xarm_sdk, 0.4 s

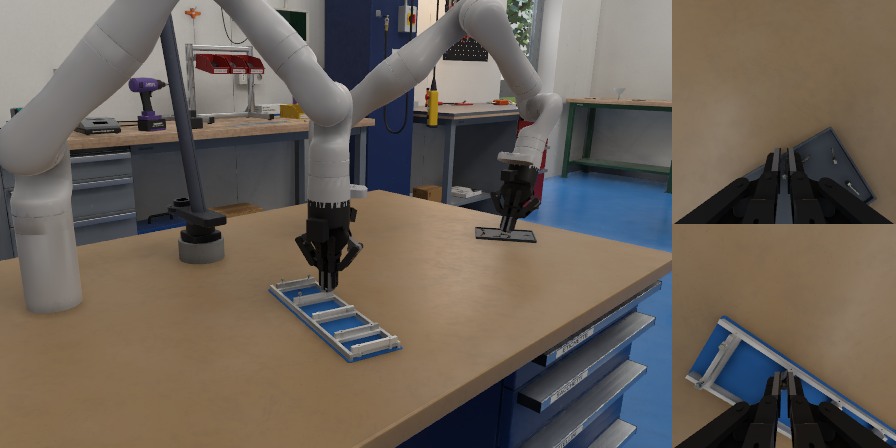R 375 51 48, -1 1 -100, 93 37 -1, 6. L 379 649 46, 5 -44 -90, -99 -12 0, 6. Camera 1093 -584 408, -71 65 -26, 67 74 1
right.set_servo_cartesian([375.0, 50.7, 48.1, -179.6, -0.9, 111.8])
right.set_gripper_position(59)
left.set_servo_cartesian([379.0, 648.7, 46.5, -179.9, -26.0, -83.0])
left.set_gripper_position(63)

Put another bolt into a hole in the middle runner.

right.set_servo_cartesian([377.2, 51.1, 46.1, -179.9, -0.9, 83.5])
right.set_gripper_position(1)
left.set_servo_cartesian([378.9, 648.7, 46.5, -179.9, -26.0, -83.0])
left.set_gripper_position(81)
